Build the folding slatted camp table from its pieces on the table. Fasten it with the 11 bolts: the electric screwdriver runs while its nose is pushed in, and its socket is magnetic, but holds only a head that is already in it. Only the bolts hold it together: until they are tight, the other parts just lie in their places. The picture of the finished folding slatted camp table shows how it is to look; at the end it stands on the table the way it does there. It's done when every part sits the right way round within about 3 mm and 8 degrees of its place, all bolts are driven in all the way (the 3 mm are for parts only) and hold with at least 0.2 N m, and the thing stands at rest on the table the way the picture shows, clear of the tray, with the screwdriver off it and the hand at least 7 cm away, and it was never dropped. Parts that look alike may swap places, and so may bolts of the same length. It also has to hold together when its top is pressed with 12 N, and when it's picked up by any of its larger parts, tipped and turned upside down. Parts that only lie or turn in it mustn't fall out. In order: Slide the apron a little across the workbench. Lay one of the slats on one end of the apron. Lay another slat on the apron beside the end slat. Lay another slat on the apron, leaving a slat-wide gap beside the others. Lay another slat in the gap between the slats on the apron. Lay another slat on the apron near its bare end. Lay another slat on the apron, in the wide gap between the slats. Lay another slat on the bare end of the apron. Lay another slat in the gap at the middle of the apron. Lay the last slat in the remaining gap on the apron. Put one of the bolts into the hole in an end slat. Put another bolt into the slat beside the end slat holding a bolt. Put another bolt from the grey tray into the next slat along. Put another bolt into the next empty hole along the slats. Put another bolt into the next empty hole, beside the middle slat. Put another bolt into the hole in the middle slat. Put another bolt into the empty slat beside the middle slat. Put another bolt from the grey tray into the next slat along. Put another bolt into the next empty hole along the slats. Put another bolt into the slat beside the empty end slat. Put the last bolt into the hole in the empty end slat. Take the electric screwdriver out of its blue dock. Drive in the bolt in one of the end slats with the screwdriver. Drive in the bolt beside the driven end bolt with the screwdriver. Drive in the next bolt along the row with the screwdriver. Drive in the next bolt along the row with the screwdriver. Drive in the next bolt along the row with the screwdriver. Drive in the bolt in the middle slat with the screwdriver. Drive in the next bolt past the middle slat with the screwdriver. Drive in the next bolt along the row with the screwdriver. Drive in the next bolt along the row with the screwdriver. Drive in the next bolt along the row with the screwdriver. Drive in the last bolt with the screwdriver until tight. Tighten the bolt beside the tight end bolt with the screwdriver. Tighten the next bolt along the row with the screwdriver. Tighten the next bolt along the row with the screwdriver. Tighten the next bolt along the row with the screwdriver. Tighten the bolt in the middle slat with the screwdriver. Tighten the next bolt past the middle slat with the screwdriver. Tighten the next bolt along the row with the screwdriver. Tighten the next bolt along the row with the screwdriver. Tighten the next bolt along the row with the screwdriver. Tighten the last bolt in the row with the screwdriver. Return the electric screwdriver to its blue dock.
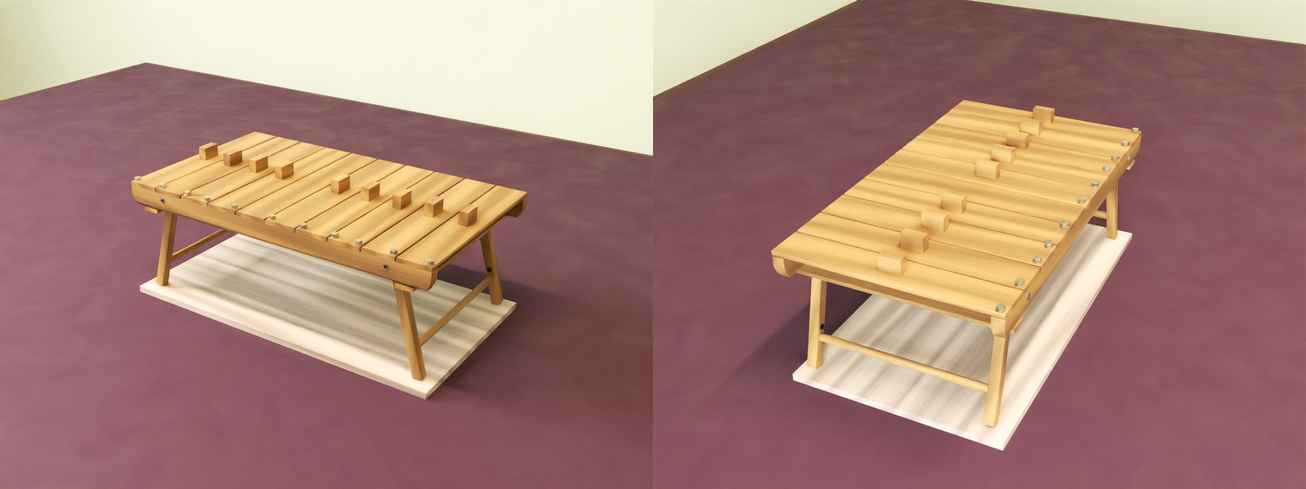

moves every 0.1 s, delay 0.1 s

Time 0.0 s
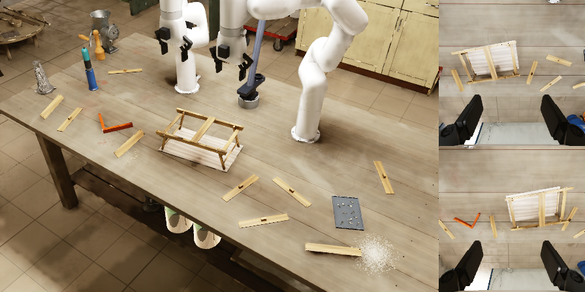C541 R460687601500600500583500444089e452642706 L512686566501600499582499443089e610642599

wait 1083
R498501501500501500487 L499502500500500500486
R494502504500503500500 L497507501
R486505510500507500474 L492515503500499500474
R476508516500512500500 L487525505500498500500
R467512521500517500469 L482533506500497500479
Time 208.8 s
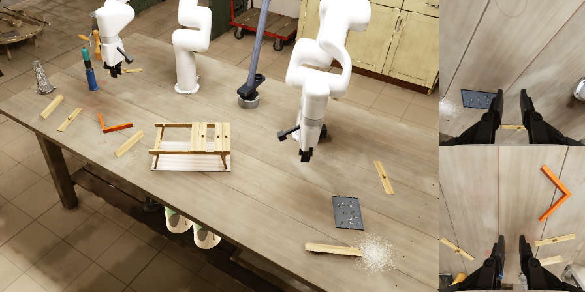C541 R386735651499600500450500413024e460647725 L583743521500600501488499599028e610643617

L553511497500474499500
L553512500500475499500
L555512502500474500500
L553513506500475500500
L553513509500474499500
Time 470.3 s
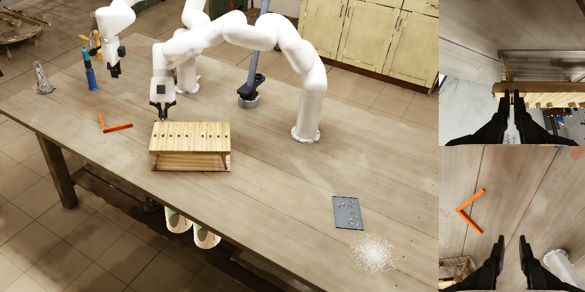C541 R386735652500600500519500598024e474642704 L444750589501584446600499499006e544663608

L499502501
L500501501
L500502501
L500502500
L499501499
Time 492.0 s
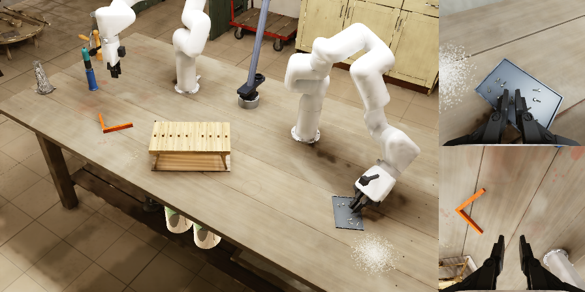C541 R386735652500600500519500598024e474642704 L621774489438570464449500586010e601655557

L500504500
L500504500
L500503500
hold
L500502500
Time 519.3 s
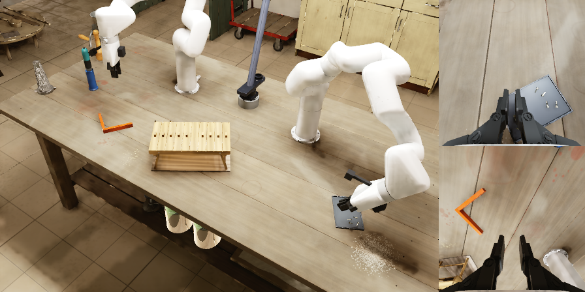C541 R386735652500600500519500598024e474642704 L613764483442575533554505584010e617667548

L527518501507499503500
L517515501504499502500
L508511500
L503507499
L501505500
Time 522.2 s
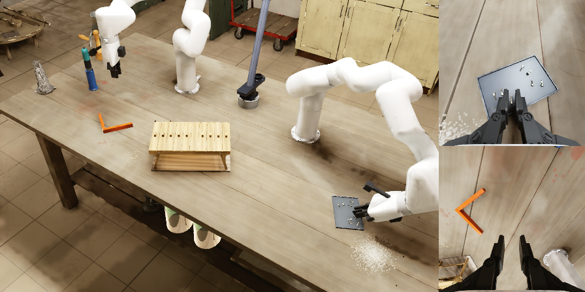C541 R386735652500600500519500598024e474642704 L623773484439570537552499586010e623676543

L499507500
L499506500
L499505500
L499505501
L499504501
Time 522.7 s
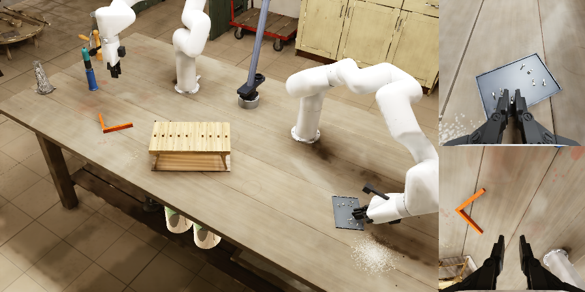C541 R386735652500600500519500598024e474642704 L622775484439570537552499585010e623678543

L500503500
hold
hold
L500501500
L500501500500500500495
L500501500500500500495
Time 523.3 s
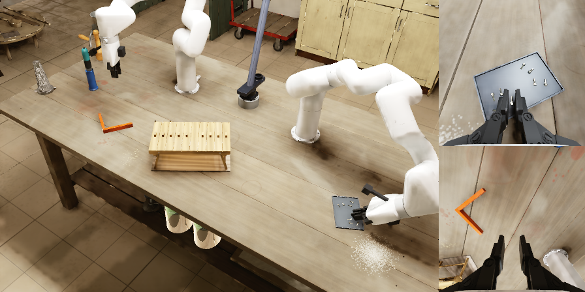C541 R386735652500600500519500598024e474642704 L622776484439570537552499585010e623678542

L500501500500500500495
L500501501500500500493
hold
hold
hold
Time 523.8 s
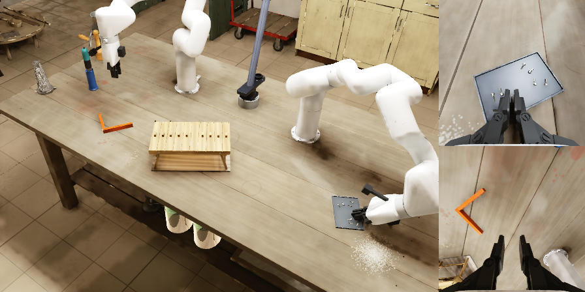C541 R386735652500600500519500598024e474642704 L622776484439570537552500585006e623678542

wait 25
L500499500
L500496500
L498491500
L494485499499500498500
L485482499497501496500
L475479499494503494500
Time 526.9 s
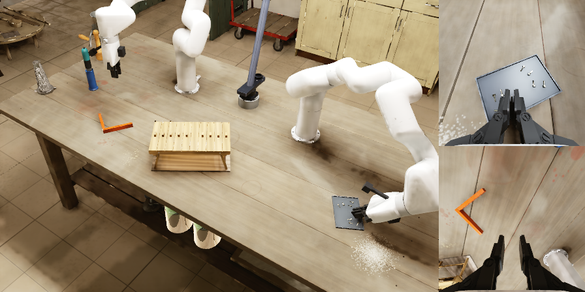C541 R386735652500600500519500598024e474642704 L621772484440571537552499586006e621673545

L464479500492504491500
L456479500490505490500
L451480500489505489500
L449482502489506489500
L447482503489506489500
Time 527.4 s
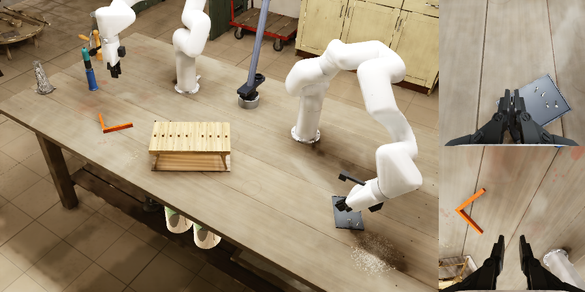C541 R386735652500600500519500598024e474642704 L601762484455584528558504581006e606656557

L448483505490507490500
L449483506490507491500
L447485508491508491500
L448485509492508491500
L449485510492508491500
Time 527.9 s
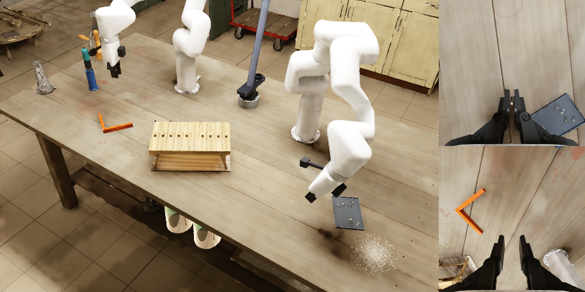C541 R386735652500600500519500598024e474642704 L574754486473595518569506572006e596647571

L450485513492508492500
L449485516493509492500
L451486517493509492500
L450487518494509492500
L450487520494509492500
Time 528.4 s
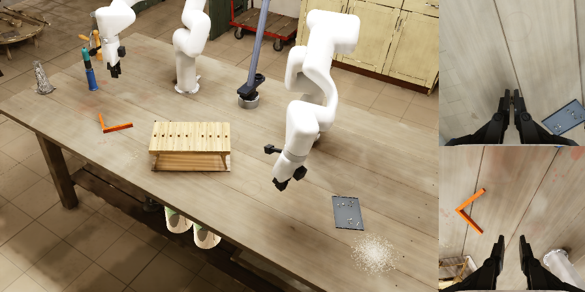C541 R386735652500600500519500598024e474642704 L549747493489599508580504560006e590644581

L450488522495509492500
L452490525495509494500
L452493527496510495500
L454496529498509497500
L454498530499509499500
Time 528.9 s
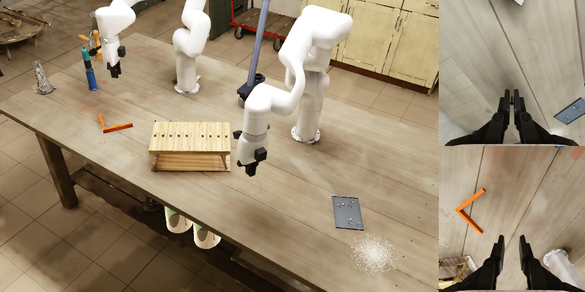C541 R386735652500600500519500598024e474642704 L524742506501600500589499546006e586644584

L457500532498509500500
L457500534498509500500
L457500537496509500500
L460500536494509499500
L462501538493509499500
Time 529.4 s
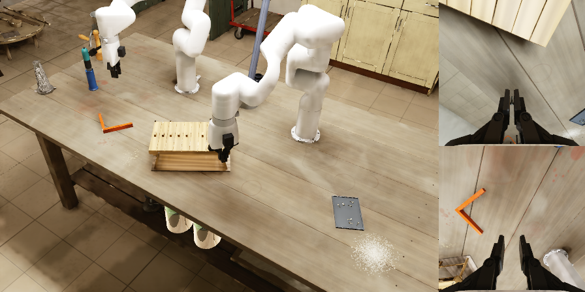C541 R386735652500600500519500598024e474642704 L502742523501600495595500531006e582644585

L463501541492508500500
L464501542492508500500
L465501543492508499500
L467501544491508499500
L469501545490507499500
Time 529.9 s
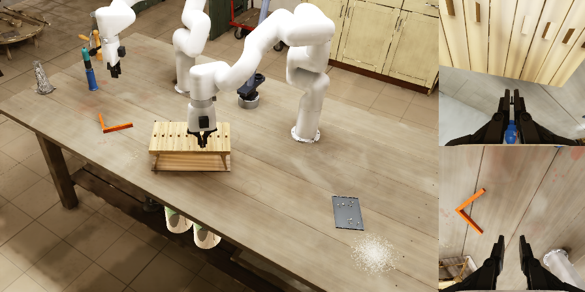C541 R386735652500600500519500598024e474642704 L483742543501598482599502517006e576645587

L470500547490507498500
L472500546490506498500
L472500548489506498500
L474501548488505498500
L476501548487504498500
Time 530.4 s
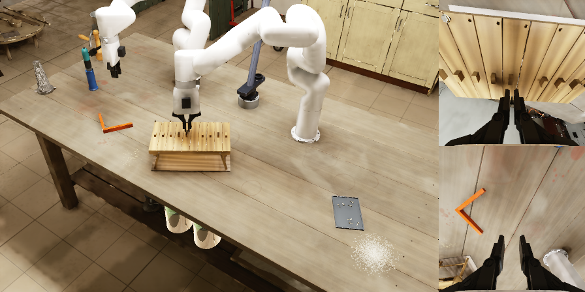C541 R386735652500600500519500598024e474642704 L468742567501593464600501506006e567648589

L478502547487504498500
L482504540489503499500
L486508532491502499500
L491512521494502499500
L495514511496501500500
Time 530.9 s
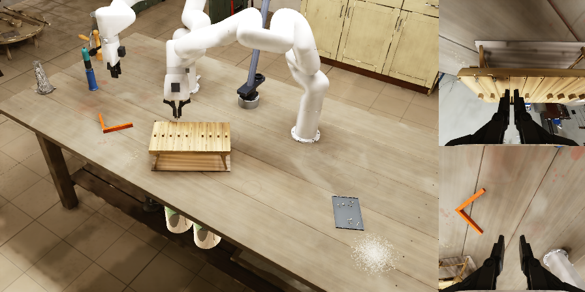C541 R386735652500600500519500598024e474642704 L458745587501585447600498500006e554655594

L498512503
L499509502
hold
hold
hold
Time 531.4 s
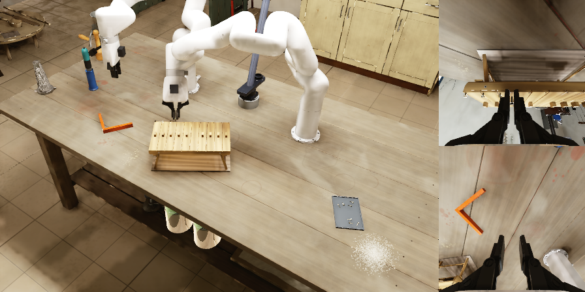C541 R386735652500600500519500598024e474642704 L457749589501584445600499500006e552656594

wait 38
L500501500
L500502500
L500503500
L500503500
L500503500
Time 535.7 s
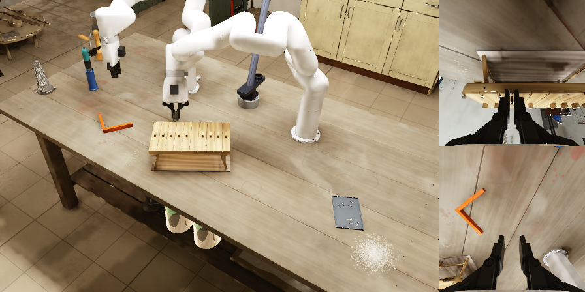C541 R386735652500600500519500598024e474642704 L457750589501584445600499500006e552657594

L501503500
hold
L500501499
L499501499
hold
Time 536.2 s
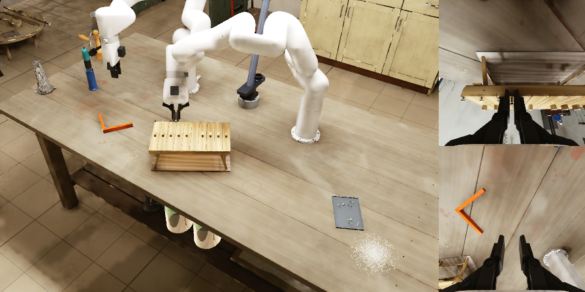C541 R386735652500600500519500598024e474642704 L457751589501584445600499500006e551657594

L501501500
hold
hold
hold
L500500501
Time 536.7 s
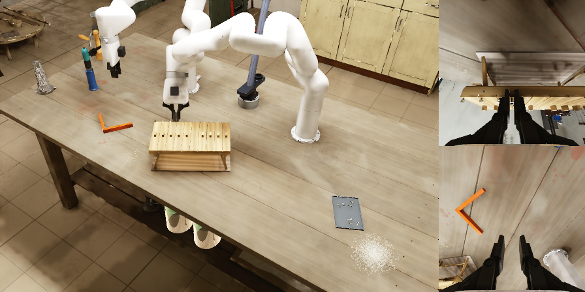C541 R386735652500600500519500598024e474642704 L458751589501584445600499500006e552657594

hold
L499500501
L499500500
L499500499
hold
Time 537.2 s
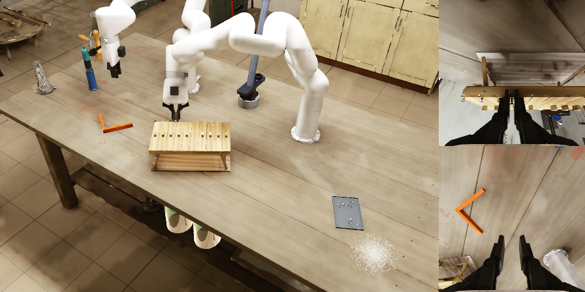C541 R386735652500600500519500598024e474642704 L457751589501584445600499500006e551657594

hold
L500501500
hold
L500502500
hold
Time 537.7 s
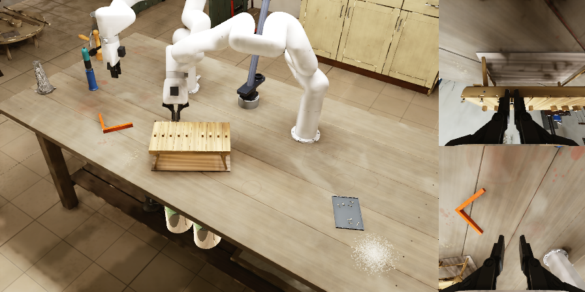C541 R386735652500600500519500598024e474642704 L457752589501584445600499500006e551657594

hold
hold
hold
hold
hold
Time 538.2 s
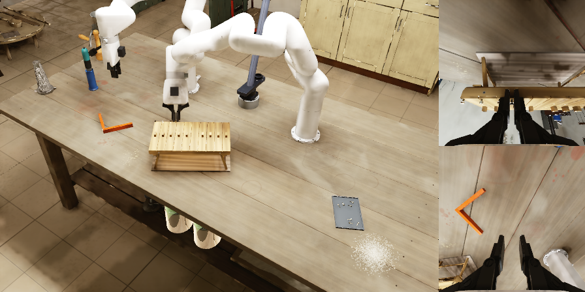C541 R386735652500600500519500598024e474642704 L457752589501584445600499500006e551657594

L500501500500500500514
L500501500500500500504
hold
hold
hold
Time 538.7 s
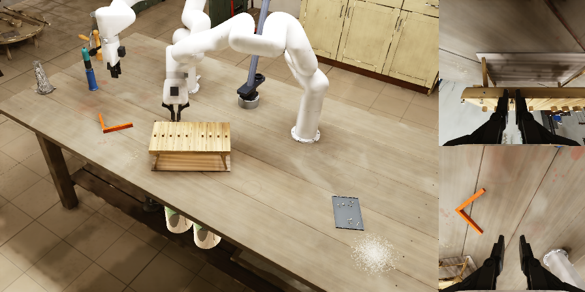C541 R386735652500600500519500598024e474642704 L457752589501584445600499500010e551657594

hold
hold
hold
hold
hold
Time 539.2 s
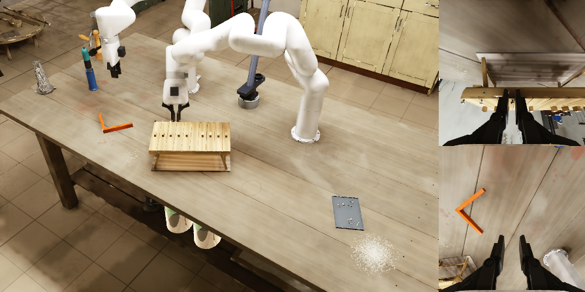C541 R386735652500600500519500598024e474642704 L457752589501584445600499500010e551657594

hold
hold
hold
hold
hold
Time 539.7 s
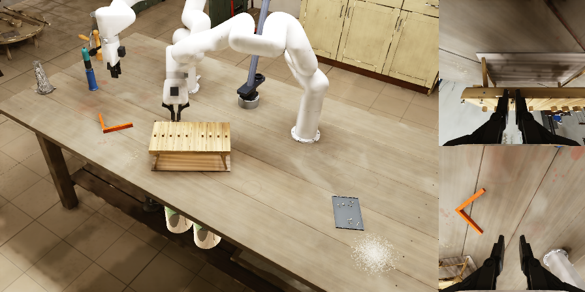C541 R386735652500600500519500598024e474642704 L457752589501584445600499500010e551657594

hold
hold
hold
hold
hold
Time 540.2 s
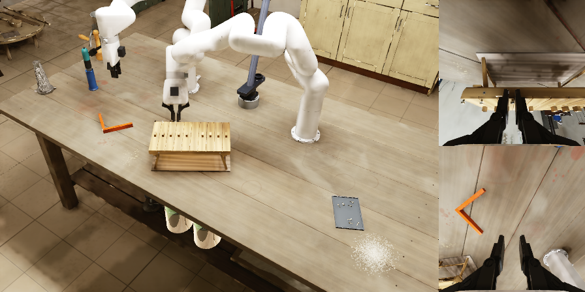C541 R386735652500600500519500598024e474642704 L457752589501584445600499500010e551657594

hold
hold
hold
hold
hold
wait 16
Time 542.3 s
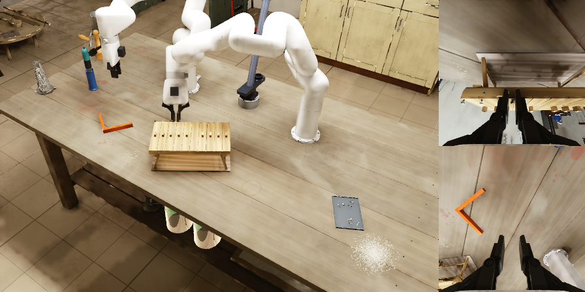C541 R386735652500600500519500598024e474642704 L457752589501584445600499500010e551657594

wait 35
L500500500
L500497500
L500494499
L501487498501500500500
L502482496502500500500
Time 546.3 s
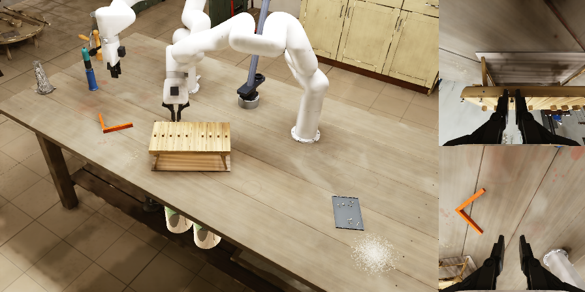C541 R386735652500600500519500598024e474642704 L458750589501584445600499500010e552656594

L506481489504500500500
L511485480507499500500
L517489467510498501500
L522494460513497501500
L527498454514496501500
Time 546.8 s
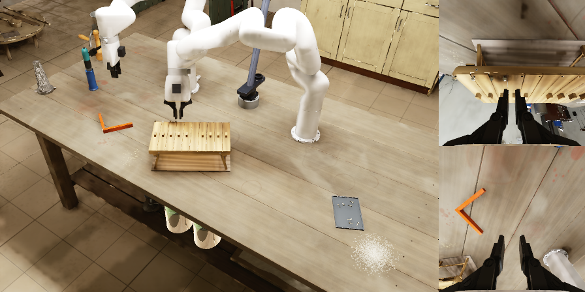C541 R386735652500600500519500598024e474642704 L463743579501589455600499501010e563649591

L529499452514495502500
L530499453513495502500
L531499453512494502500
L532500455511494501500
L534499455511493501500
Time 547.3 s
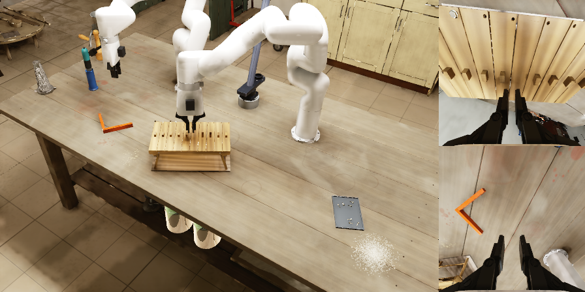C541 R386735652500600500519500598024e474642704 L478742556501597476600501510010e576644589

L536499457511493501500
L535499460510492501500
L537499461509492501500
L539500461508492501500
L541499463506492501500
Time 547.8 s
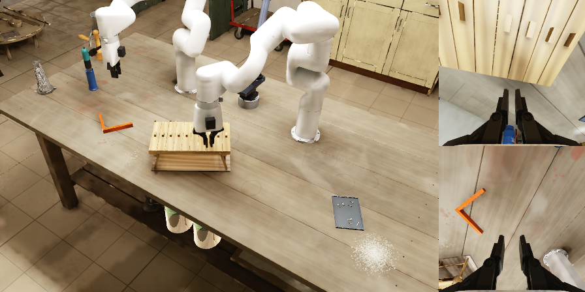C541 R386735652500600500519500598024e474642704 L497742535501600493597500523010e583643589

L541499466505491500500
L543499468504491500500
L545499468502490500500
L546502470502490501500
L546504472502491502500
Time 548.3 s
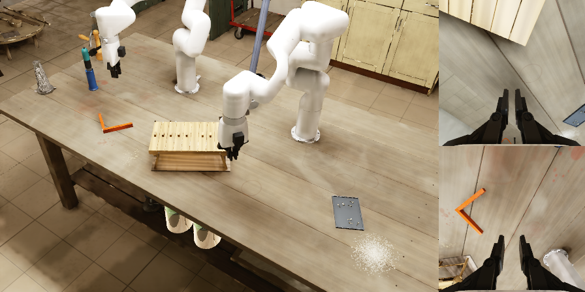C541 R386735652500600500519500598024e474642704 L519742518501600500592499538010e588642590

L547507474503491504500
L549510476504490505500
L548511478504490506500
L549511480505490507500
L551513483506490507500
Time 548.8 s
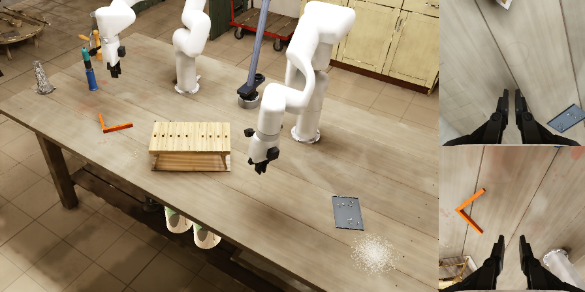C541 R386735652500600500519500598024e474642704 L543746506492600506584504554010e592642589

L552512484506490507500
L552513486507490507500
L551514488507490508500
L551514490507490508500
L551514493507491507500
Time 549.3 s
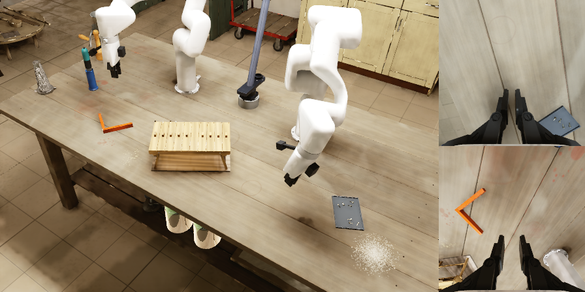C541 R386735652500600500519500598024e474642704 L569752499477596515573507568010e595643582

L552515495508491507500
L552515496509491508500
L551515498509491508500
L551516500510492508500
L550517501510493509500
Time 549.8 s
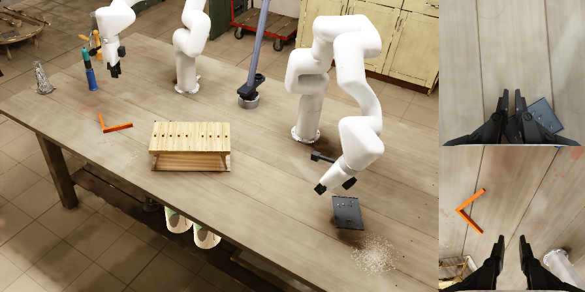C541 R386735652500600500519500598024e474642704 L595760497461589524560505580010e601648569

L551519503510493509500
L544519503509494509500
L533518502508496507500
L521517501505497505500
L514514500503498503500
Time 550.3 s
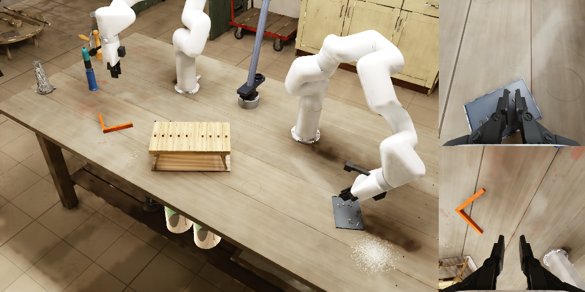C541 R386735652500600500519500598024e474642704 L616769498447578532552500586010e611659555

L505510501
L501507500
hold
hold
hold
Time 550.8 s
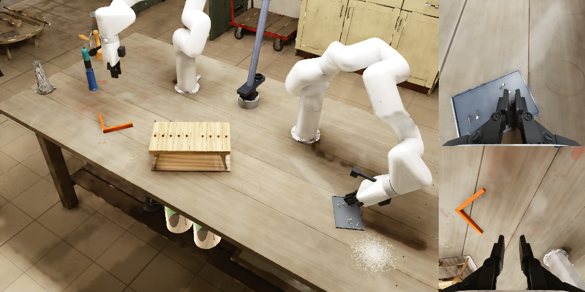C541 R386735652500600500519500598024e474642704 L619773499445577533551499586010e613661552

hold
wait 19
L500500500500500500503
L500500500500500500503
L500501500500500500503
L500504500500500500503
